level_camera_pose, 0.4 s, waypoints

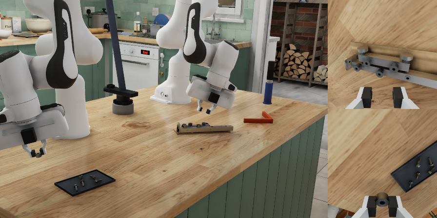R -344 438 1084, 23 97 3, 96 -23 17, 16. L 181 440 1600, -33 94 -8, 92 33 22, 28. Camera 1295, 1 27 96, 100 -3 0
R414610521523597503596477517016 L545610650467594492592533522028

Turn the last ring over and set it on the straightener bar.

R443603543550585519579447530012 L546601645439573470566568532028
